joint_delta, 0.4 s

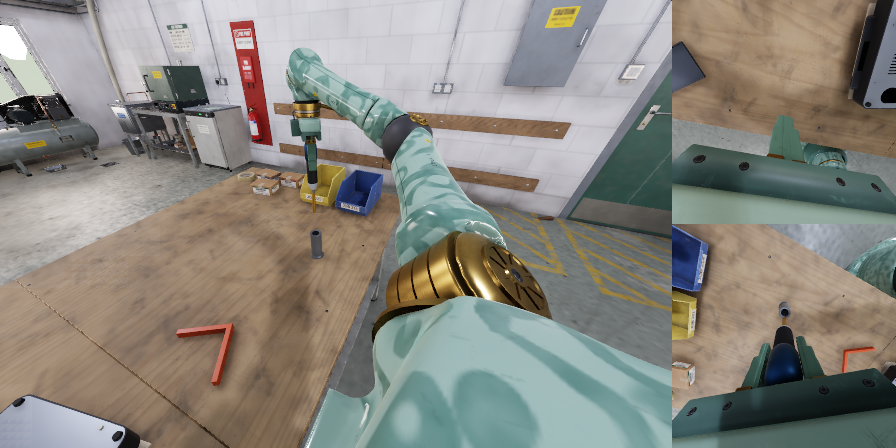R joints 131 72 -100 63 148 -147 12, 455 -603 341, -2 0 -100, -61 79 1, 35. L joints 106 75 -89 118 135 -118 -98, 421 362 219, -1 0 -100, -1 -100 0, 0. Torso joints 268. Base. Head -65 35. Camera 133 -80 560, 35 -74 -57, -90 -43 0

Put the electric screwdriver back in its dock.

R381557535578381671405465 L500501500500500500499500 B500500500 E500500
